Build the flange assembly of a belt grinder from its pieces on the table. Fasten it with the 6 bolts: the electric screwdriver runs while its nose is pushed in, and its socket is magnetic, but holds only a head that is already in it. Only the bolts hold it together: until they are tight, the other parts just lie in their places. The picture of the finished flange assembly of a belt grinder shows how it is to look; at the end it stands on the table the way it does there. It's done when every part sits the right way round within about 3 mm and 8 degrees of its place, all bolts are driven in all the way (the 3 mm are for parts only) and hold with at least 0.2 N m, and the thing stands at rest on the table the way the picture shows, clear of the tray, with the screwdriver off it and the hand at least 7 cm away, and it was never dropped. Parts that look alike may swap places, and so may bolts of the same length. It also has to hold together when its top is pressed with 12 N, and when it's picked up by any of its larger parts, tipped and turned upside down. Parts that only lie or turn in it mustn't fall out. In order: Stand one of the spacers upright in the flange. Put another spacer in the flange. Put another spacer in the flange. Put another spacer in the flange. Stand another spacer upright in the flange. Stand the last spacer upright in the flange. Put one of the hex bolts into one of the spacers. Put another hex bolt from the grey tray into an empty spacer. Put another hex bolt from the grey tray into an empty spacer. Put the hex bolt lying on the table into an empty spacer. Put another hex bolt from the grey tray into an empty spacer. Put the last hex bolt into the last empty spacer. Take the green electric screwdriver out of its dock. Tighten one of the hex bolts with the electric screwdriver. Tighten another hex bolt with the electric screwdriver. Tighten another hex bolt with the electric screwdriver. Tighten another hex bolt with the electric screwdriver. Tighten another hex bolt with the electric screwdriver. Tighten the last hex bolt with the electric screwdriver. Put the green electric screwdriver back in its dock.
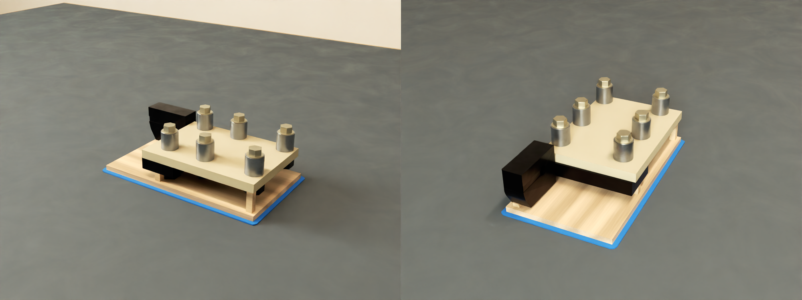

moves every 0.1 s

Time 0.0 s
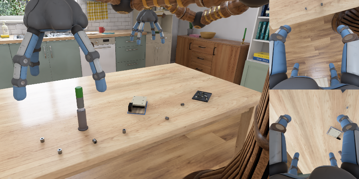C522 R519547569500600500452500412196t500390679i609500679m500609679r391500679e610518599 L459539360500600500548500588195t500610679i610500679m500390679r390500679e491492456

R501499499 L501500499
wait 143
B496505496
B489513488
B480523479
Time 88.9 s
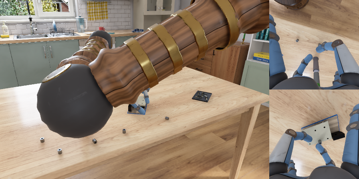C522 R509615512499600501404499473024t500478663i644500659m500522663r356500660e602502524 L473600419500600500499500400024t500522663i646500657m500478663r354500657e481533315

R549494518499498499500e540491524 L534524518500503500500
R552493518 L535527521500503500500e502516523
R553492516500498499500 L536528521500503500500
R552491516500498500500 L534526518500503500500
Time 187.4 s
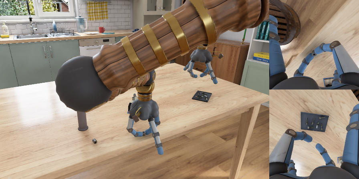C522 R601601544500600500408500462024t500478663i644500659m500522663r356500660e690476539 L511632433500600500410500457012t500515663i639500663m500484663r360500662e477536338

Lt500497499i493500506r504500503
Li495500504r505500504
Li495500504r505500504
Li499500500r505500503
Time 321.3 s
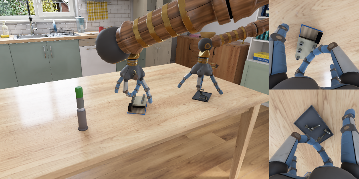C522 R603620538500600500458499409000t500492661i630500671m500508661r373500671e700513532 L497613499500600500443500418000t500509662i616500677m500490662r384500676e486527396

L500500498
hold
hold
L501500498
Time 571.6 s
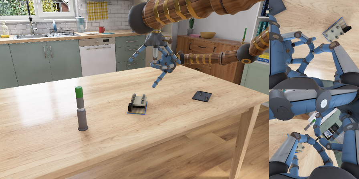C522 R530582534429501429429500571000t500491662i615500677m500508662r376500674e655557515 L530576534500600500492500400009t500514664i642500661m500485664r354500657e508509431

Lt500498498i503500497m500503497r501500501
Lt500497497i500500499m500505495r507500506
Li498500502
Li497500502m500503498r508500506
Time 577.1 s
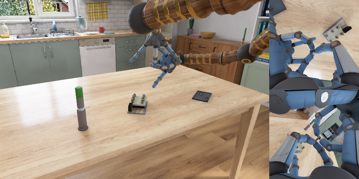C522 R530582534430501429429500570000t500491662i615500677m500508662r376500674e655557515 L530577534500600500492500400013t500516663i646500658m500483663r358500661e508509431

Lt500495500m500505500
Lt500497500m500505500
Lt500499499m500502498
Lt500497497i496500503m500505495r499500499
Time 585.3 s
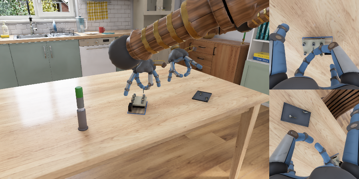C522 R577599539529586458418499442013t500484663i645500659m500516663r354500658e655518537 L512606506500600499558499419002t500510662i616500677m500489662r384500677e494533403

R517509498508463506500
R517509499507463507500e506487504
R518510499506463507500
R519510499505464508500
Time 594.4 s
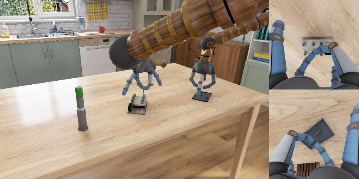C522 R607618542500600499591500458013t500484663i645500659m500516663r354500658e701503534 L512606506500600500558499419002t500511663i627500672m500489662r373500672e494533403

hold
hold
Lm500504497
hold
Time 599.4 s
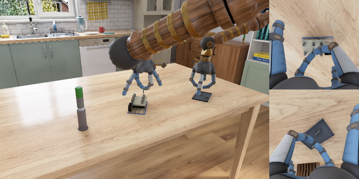C522 R607618542500600499591500458013t500484663i645500659m500516663r354500658e701503534 L512607506500600500558500418002t500511662i627500672m500489662r373500672e494534403

L499510498
R500499498 L499511498e502501502
L500510498
L500508498
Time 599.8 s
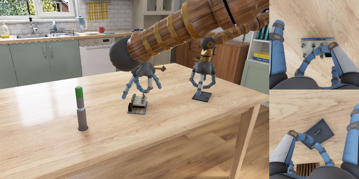C522 R607619542500600500591500459013t500484663i645500659m500516663r354500658e701502534 L512611506500600500558500419002t500511662i627500672m500489662r373500672e494535403

L500506498
L500503499
L500501499
hold
L499500498
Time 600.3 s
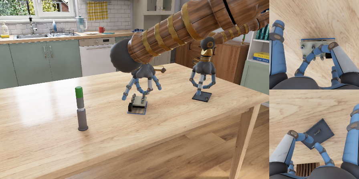C522 R607619542500600500591500459013t500484663i645500659m500516663r354500658e701502534 L512613506500600500558500418002t500511662i627500672m500489662r373500672e495536403

L500499497
L501499498
hold
L501500500
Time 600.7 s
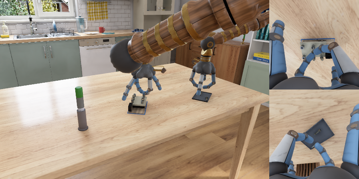C522 R607619542500600500591500459013t500484663i645500659m500516663r354500658e701502534 L512613506500600500558500419002t500510662i627500672m500489662r373500672e495536402

hold
hold
L499499499
hold
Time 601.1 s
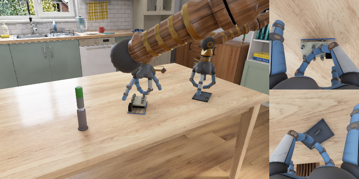C522 R607619542500600500591500459013t500484663i645500659m500516663r354500658e701502534 L512613506500600500558500419002t500510662i627500672m500489662r373500672e495536403

L500499498
L500500497
hold
L501500498
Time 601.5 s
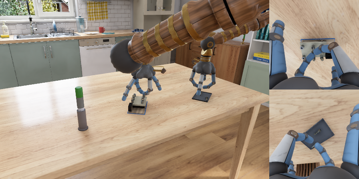C522 R607619542500600500591500459013t500484663i645500659m500516663r354500658e701502534 L512614506500600500558500419002t500510662i627500672m500489662r373500672e495536402

L501499499
R500501499 L501499500
R501508501
R501515502 L500500499
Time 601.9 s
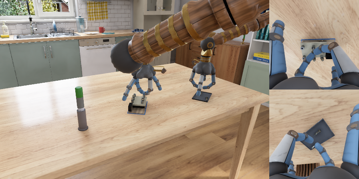C522 R607620542500600500591500459013t500484663i645500659m500516663r354500658e701504534 L512614506500600500558500418002t500510662i627500672m500489662r373500672e495536403

R502520503500499500500 L499500499
R502521502
R501517500 L499499498
R500512499
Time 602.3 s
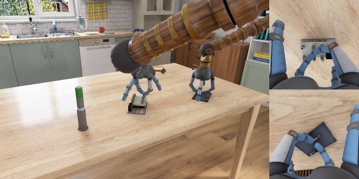C522 R608629544500600499592500460013t500484663i645500659m500516663r354500658e699509533 L512614506500600500558500419002t500510662i627500672m500489662r373500672e495536403

R500509499 L501499497
R501508499t500504500m500496500
Rt500505500m500495500 L501500499
hold
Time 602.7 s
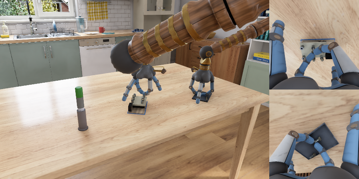C522 R608632544500600500592500460009t500486662i645500659m500514662r354500658e699511533 L512614506500600500558500419002t500510662i627500672m500489662r373500672e495537402

R500500499t500504501m500496501
Rt500504501m500496501
Rt500504501m500499501
Rt500500499i501500499m500498498
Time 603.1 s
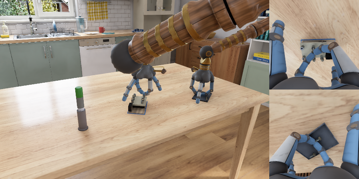C522 R608632544500600500592500460000t500491663i645500659m500510663r354500658e699511533 L512614506500600500558500419002t500510662i627500672m500489662r373500672e495537403

Rt500501497i498500501m500495495r505500504
Ri495500504r507500506
Rt500503498i495500504m500495497r508500506
Rt500503499i497500502r508500506 Lm501504498
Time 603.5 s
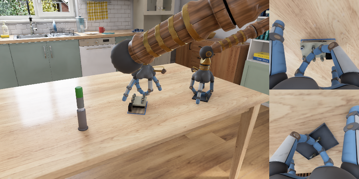C522 R608632544500600500592500460000t500490661i637500665m500509661r360500662e699511533 L512614506500600500558500418002t500510662i627500672m500489662r373500672e495537403

Ri499500501r508500506
Rr508500505 L500500499
Rr508500505 L500502499m500504497
L500503499
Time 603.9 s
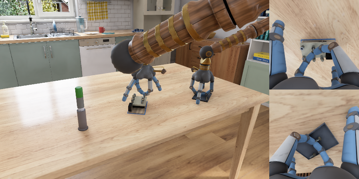C522 R608632544500600500592500460000t500491662i636500666m500509662r366500667e699511533 L512615506500600500558500419002t500510662i627500672m500489663r373500672e496537403

Ri499500500r506500504 L500503499
L500502499
R501499499i499500501 L500502498
Ri494500504r506500504 L501503498
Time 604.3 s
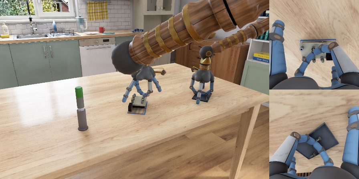C522 R608632543500600499592500460000t500491662i636500666m500509662r368500668e699511533 L512616506500600500558500419002t500511662i627500672m500489663r373500672e496537403

R500498499 L500503499
R500497500t500503497i495500503m500494496r507500505 L500502499
R500495500t500504497i493500504r508500505
R500492499i492500505r508500505 Lm499504497
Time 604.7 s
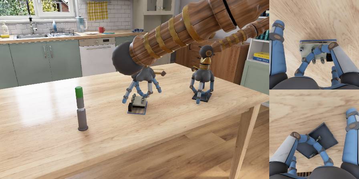C522 R608631544500600499592500460000t500491662i631500669m500509662r372500671e699510533 L512617506500600500558500419002t500511662i627500672m500489662r373500672e496538403

R500489499i492500505r507500504
R500486498i491500505r505500503
R500483499i494500503r504500502
R500483499i496500502
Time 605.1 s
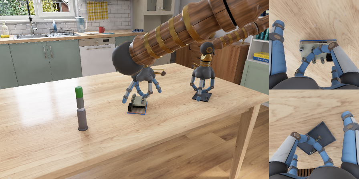C522 R608626544500600500592500460000t500491662i621500675m500509662r379500675e700507533 L512617506500600500558500419002t500511662i627500672m500489662r373500672e496538403

R500484498i496500502
R500488498r502500501
R500492499i497500501r502500501
R500495499
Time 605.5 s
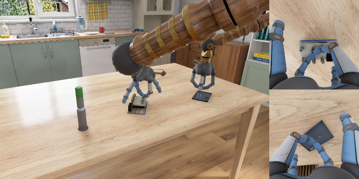C522 R608621544500600500592500460000t500491662i617500677m500509662r382500676e701504534 L512617506500600500558500419002t500511662i627500672m500489662r373500672e496538403

Ri498500500
Rr501500500
R500499499
Rr501500500
Rr501500500
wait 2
L500501499
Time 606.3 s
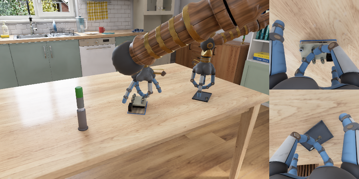C522 R608620544500600500592500460000t500491662i615500677m500509662r385500677e701504534 L512617506500600500558500419002t500511662i627500672m500489662r373500672e496538403

L499502499
L499502498
L500502498t500498498m500503497
Lt500499499m500501499
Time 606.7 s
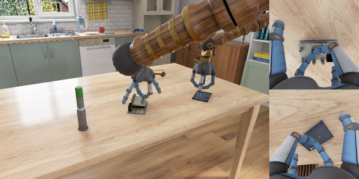C522 R608620544500600500592500460000t500491662i615500677m500509662r385500677e701504534 L512619506500600500558500419002t500511662i627500672m500489662r373500672e497538402

L500500498t500501500m500499500
hold
Lt500502500m500498500
Lt500503500m500498500
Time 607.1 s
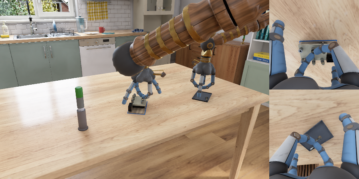C522 R608620544500600500592500460000t500491662i615500677m500509662r384500677e701504534 L512619506500600500558500418004t500512663i627500672m500488663r373500672e497539402

Lt500505500i501500499m500495500r499500499
Rm499494496 L500499499t500508500i510500494m500492500r490500494
Li514500490r486500490
Li513500490r486500489
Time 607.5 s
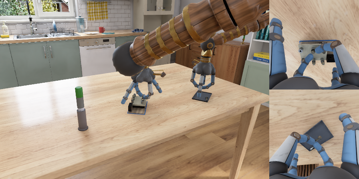C522 R608620544500600500592500460000t500491662i615500677m500509662r384500677e701504534 L512619506500600500558500419019t500519663i636500666m500481662r364500666e497539402

Li505500496r493500494
hold
hold
Li505500496
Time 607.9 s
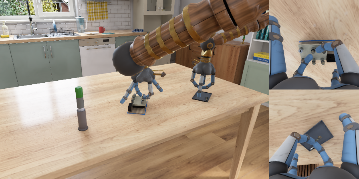C522 R608620544500600500592500460000t500491662i615500677m500509662r384500677e701504534 L512619506500600500558500419022t500521663i640500663m500479663r361500664e497539402

Li505500495r495500496
hold
Li505500496r495500496
Lr495500496
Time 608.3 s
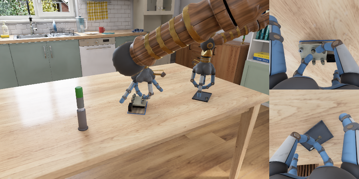C522 R608620544500600500592500460000t500491662i615500677m500509662r385500677e701504534 L512619506500600500558500419022t500521663i641500662m500479663r357500661e497539402

Li505500496
Li504500496
Li502500498
hold
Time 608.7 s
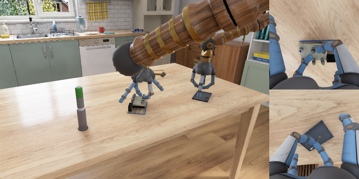C522 R608620544500600500592500460000t500491662i615500677m500509662r385500677e701504534 L512619506500600500558500419022t500521663i645500658m500479663r354500658e497539402

hold
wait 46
R498497498501505499500
R495495498503511499500
R490492497504518497500
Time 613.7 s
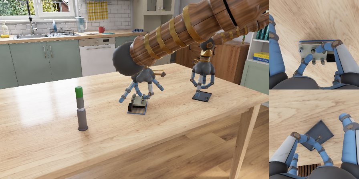C522 R607619544501600501588500452000t500491662i615500677m500509662r384500677e700504534 L512619506500600500558500419022t500521663i646500657m500479663r354500658e497539402

R487490497505525496500
R483489497506531494500
R481488497507534493500e464507509
R480487497506536492500
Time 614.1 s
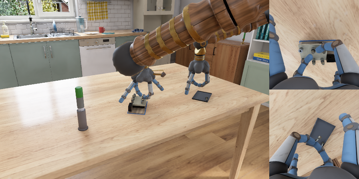C522 R601615543511599507559500419000t500491662i615500677m500509662r384500677e690507537 L512619506500600500558500419022t500521663i646500657m500479663r354500658e497538402

R481487497505537491500
R480487496503537490500e455508507
R480486496502536490500
R480486497500536490500
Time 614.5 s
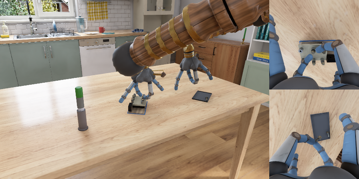C522 R593609542527596501506500400000t500491662i615500677m500509662r384500677e673510539 L512619506500600500558500418022t500521663i646500657m500479663r354500658e497539402

R481487497499536490500
R481488497498536490500e464508499
R481487499497536491500
R481487499495537492500
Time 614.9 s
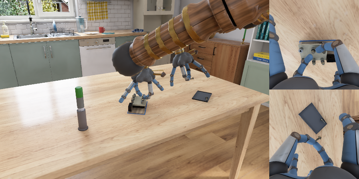C522 R584604541536591480452500412000t500491662i615500677m500509662r384500677e659514539 L512619506500600500558500419022t500521663i646500657m500479663r354500658e497539402

R482487498494537493500e479509496
R483487498493536494500m500494495 L500492499
R484487499492536494500 L500484498
R483488499490535495500e492511496 L501476500500503500500
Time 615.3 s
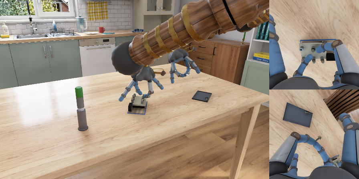C522 R576598539526584453413500451000t500491662i615500677m500509662r384500677e654518537 L512616506500600500558500419022t500521663i646500657m500479663r354500658e496537402

R481487499489534496500 L501471502500507500500e494483508
R479488500486533497500 L501464506500512500500
R477488501483532499500 L501459510500517500500
R476490500481529501500e495520492 L502456512500520500500
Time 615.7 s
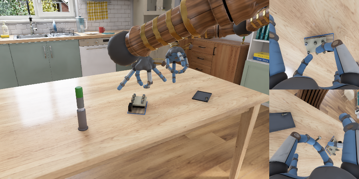C522 R566592539501570429400500500000t500491662i615500677m500509662r384500677e653524535 L512601509500600501543501410022t500521663i646500657m500479663r354500658e493529405

R475491500480527503500 L503456513500521500500
R472490500478525506500 L503455513499521500500e501468520
R471490499477523509500 L502454512499520500500
R471491498478522510500 L504455513500519500500
